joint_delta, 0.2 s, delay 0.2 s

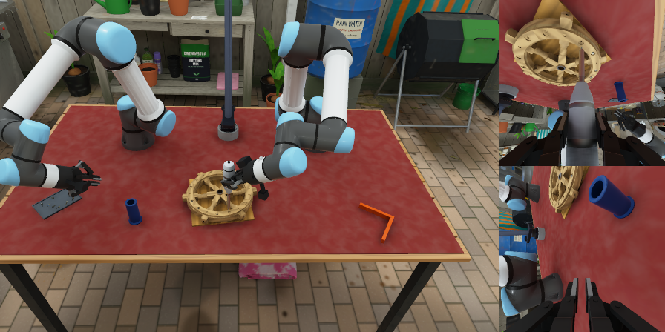R joints -31 22 97 69 80 89, 477 -468 139, -56 53 -64, 56 -32 -76, 10. L joints 11 24 87 84 46 -126, 545 18 215, -44 -63 -64, 81 -58 1, 37. Camera 1388 25 1001, -76 5 -65, 3 100 4

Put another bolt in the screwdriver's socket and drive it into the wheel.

R461448556587538702500 L499504501501502497490
